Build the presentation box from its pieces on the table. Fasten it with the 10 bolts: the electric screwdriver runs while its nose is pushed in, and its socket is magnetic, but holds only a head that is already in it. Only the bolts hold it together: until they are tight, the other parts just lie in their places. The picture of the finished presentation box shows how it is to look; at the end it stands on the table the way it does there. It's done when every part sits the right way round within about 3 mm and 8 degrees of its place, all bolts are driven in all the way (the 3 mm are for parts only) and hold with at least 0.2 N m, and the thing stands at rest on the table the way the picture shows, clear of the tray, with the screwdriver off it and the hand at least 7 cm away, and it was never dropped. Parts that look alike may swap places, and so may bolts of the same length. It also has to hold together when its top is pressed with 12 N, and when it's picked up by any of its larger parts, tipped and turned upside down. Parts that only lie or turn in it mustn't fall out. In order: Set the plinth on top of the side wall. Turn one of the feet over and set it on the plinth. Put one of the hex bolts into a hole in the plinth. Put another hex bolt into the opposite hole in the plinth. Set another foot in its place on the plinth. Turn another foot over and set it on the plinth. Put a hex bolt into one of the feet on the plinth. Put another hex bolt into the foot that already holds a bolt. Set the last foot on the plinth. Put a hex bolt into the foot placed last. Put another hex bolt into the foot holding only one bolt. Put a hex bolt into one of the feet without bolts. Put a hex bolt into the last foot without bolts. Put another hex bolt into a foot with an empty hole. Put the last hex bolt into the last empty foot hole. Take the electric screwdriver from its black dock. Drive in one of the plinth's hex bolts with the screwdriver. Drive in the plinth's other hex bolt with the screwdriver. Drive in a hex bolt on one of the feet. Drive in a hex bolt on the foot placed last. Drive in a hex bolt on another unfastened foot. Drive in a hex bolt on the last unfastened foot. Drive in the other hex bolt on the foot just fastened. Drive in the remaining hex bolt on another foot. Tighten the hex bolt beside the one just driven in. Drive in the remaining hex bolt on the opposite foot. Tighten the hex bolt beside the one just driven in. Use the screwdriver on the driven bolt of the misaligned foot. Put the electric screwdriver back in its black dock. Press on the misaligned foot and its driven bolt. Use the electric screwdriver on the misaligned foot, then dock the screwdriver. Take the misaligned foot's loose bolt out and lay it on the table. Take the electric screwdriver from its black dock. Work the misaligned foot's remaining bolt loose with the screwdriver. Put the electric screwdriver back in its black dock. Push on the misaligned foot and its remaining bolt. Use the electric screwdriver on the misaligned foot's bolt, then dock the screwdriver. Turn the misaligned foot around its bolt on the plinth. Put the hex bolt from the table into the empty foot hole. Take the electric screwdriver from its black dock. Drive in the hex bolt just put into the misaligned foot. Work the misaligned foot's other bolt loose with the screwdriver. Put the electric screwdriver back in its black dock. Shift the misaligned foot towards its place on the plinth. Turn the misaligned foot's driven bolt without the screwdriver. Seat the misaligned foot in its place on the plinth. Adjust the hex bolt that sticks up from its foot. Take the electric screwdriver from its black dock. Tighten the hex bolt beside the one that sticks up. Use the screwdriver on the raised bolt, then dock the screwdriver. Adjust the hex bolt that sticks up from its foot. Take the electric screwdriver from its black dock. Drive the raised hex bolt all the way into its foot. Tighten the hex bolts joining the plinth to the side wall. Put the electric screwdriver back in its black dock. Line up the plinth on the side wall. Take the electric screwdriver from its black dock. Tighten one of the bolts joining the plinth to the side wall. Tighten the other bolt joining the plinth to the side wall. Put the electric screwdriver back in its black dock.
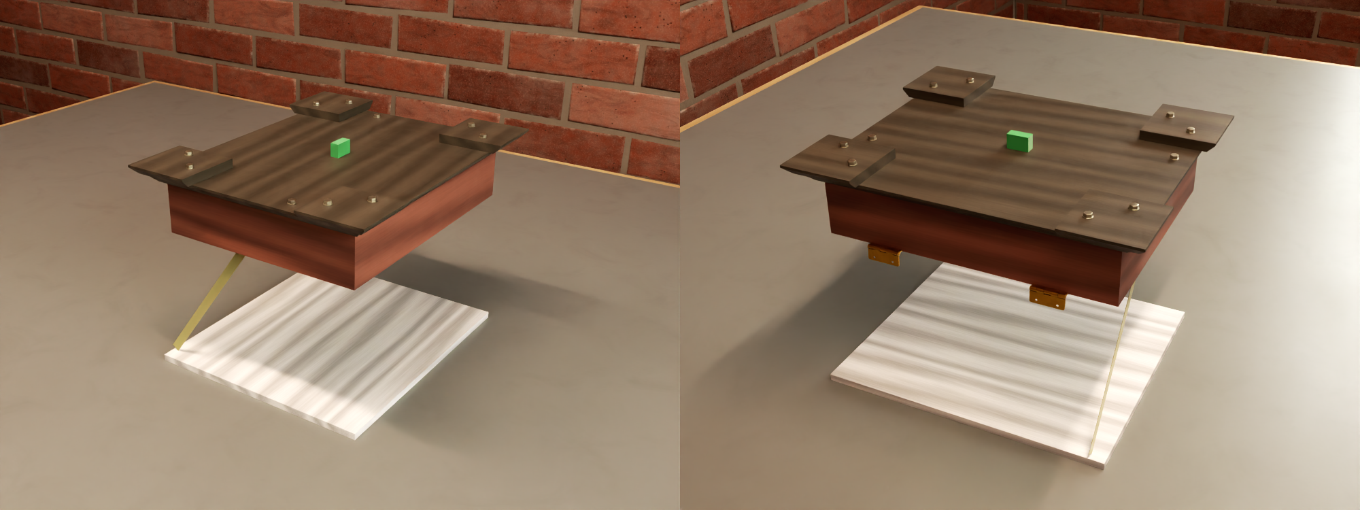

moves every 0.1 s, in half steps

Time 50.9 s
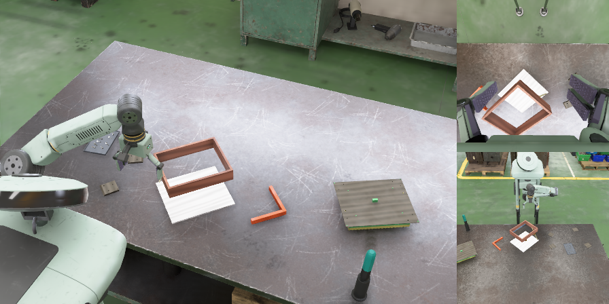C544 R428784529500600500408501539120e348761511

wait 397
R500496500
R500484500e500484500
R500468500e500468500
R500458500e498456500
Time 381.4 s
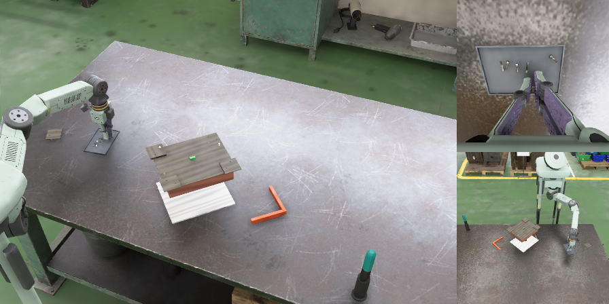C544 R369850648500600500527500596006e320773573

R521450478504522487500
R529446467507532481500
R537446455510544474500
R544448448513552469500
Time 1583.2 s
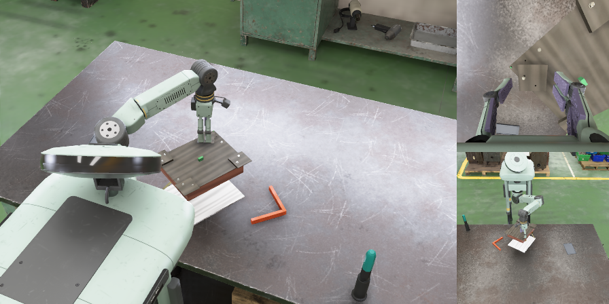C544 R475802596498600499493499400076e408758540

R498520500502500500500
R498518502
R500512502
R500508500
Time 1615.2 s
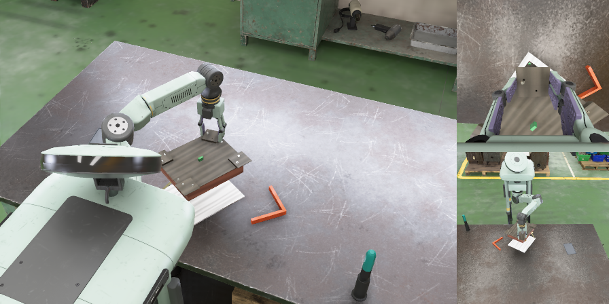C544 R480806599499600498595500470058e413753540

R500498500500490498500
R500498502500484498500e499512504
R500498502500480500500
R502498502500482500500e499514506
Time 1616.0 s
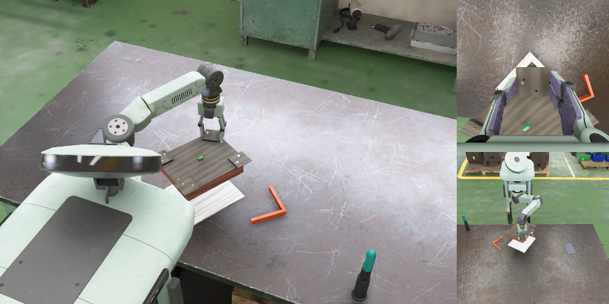C544 R480806599499600498599500483058e413756541

hold
hold
hold
hold
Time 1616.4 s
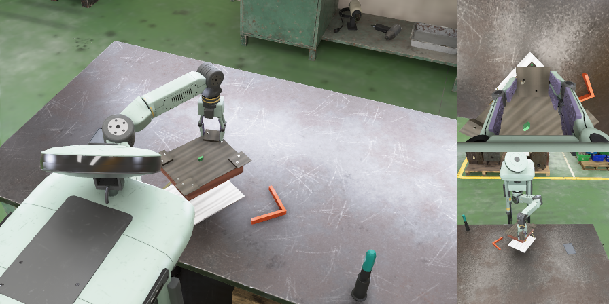C544 R480806599499600498599500483058e413756541

R500498500500494498500
R500498502500488498500
R500498502500482498500
R500498502502480500500
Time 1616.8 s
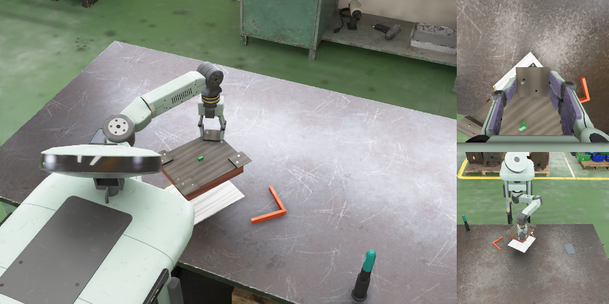C544 R480806600500600498600500492058e413756541

R500498502502486500500
hold
R500498500
hold
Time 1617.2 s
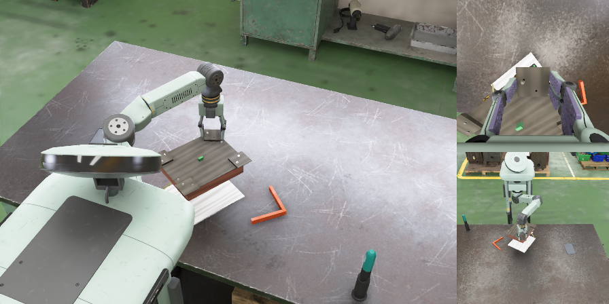C544 R480806600500600498600500497058e413755541

hold
hold
hold
hold
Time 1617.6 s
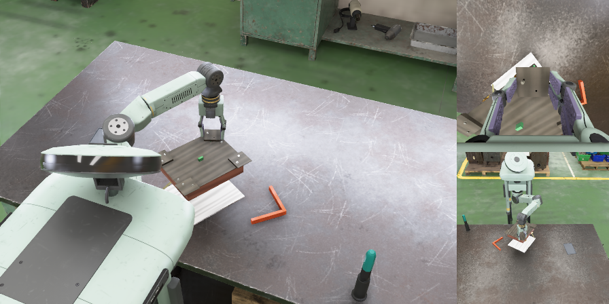C544 R480806600500600498600500497058e413755541

hold
hold
hold
hold
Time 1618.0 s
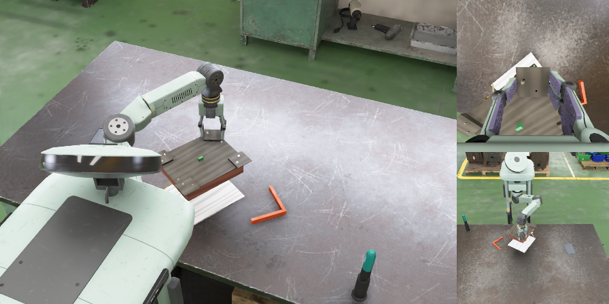C544 R480806600500600498600500496058e413755541

hold
R500498500500498498500
hold
hold
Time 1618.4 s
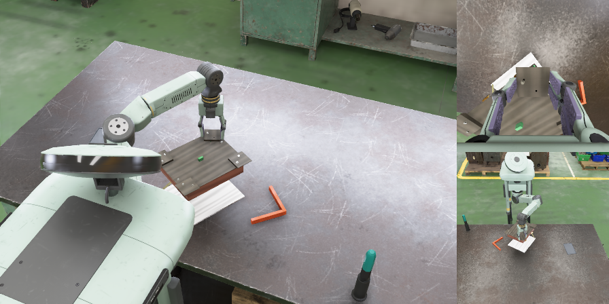C544 R480806600500600498600500497058e413755541

hold
hold
hold
hold
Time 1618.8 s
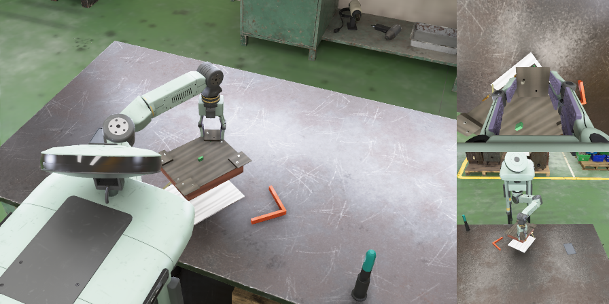C544 R480806600500600498600500497058e413755541

hold
hold
hold
hold
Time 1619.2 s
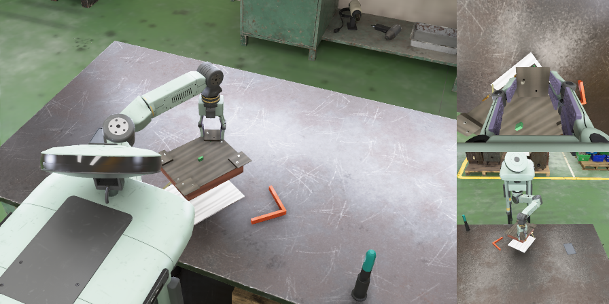C544 R480806600500600498600500497058e413755541

hold
hold
hold
hold
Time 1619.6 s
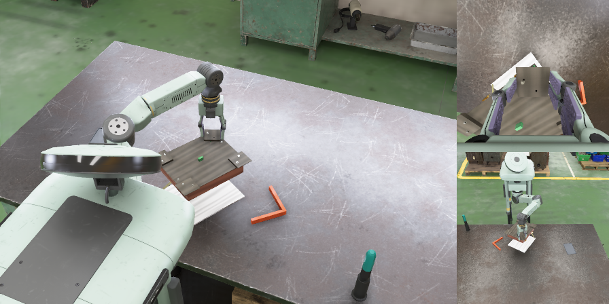C544 R480806600500600498600500497058e413755541

hold
hold
hold
hold
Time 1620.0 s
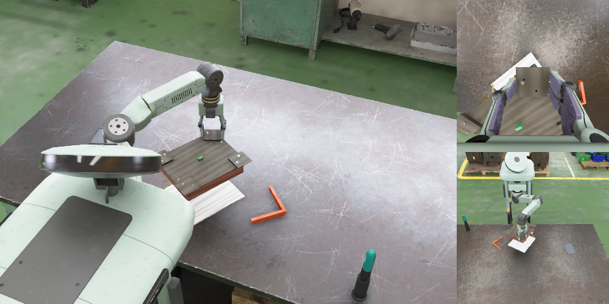C544 R480806600500600498600500497058e413755541

hold
hold
hold
hold
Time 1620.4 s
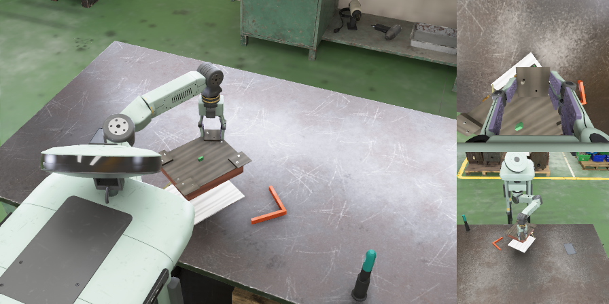C544 R480806600500600498600500497058e413755541

hold
hold
hold
hold
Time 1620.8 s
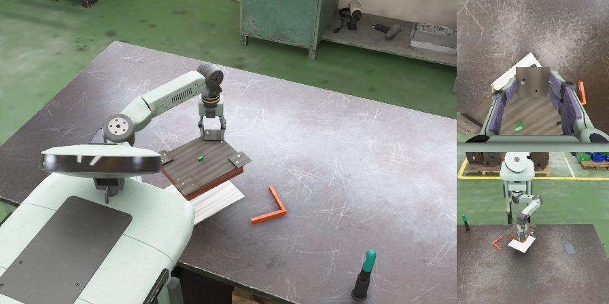C544 R480806600500600498600500497058e413755541

hold
hold
hold
hold
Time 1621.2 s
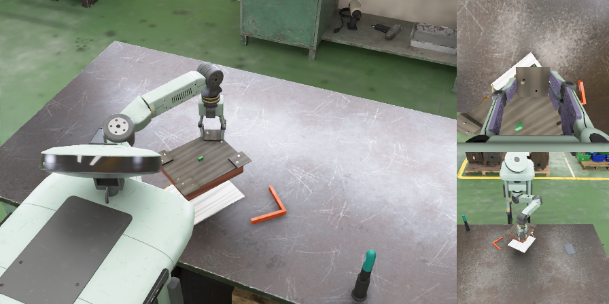C544 R480806600500600498600500497058e413755541

hold
R500500498
hold
hold
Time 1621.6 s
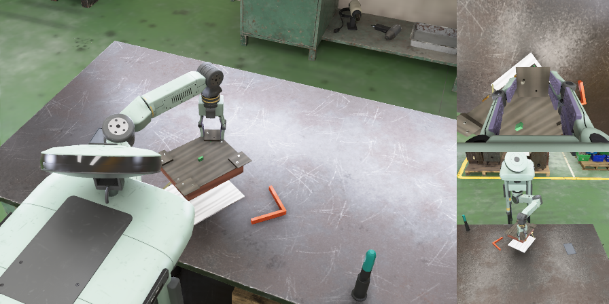C544 R480806600500600499600500497058e413755541

hold
hold
hold
hold
